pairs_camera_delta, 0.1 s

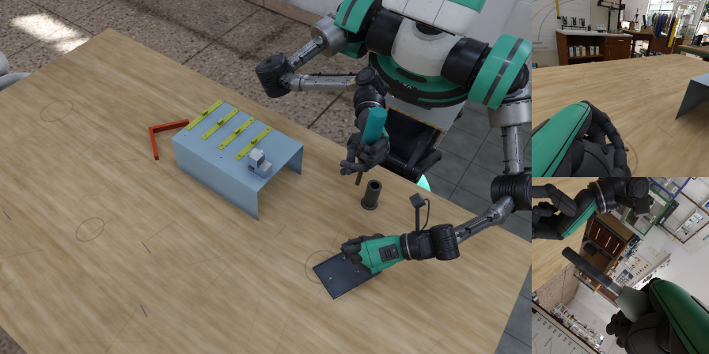R 164 -15 876, -73 60 -33, 68 65 -34, 0, tips 15 52 120, 23 44 123, 5 36 118, -10 39 72, -22 37 69. L 201 161 1049, -46 1 89, 84 -32 44, 0, tips 17 -39 106, 19 -52 108, 6 -44 67, -10 -41 60, -21 -41 54. Base. Camera 1013, -1 -62 -78

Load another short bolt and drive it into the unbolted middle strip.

R: position x=+0 y=+0 z=+0 rotation rx=+0.3 ry=+0.2 rz=-0.1 thumb thumb_x=+14 thumb_y=+24 thumb_z=-15 index index_x=-9 index_y=-23 index_z=-15 middle middle_x=-1 middle_y=-5 middle_z=-4 ring ring_x=+0 ring_y=+1 ring_z=-6 little little_x=+1 little_y=+2 little_z=-9 | L: position x=-1 y=-27 z=-8 rotation rx=+9.0 ry=-6.2 rz=+4.2 thumb thumb_x=+0 thumb_y=-1 thumb_z=-1 index index_x=+0 index_y=+2 index_z=-2 middle middle_x=+0 middle_y=+0 middle_z=+0 ring ring_x=+0 ring_y=+0 ring_z=+0 little little_x=+1 little_y=+1 little_z=+0 | base forward=+0 left=+0 turn_left=+0.0
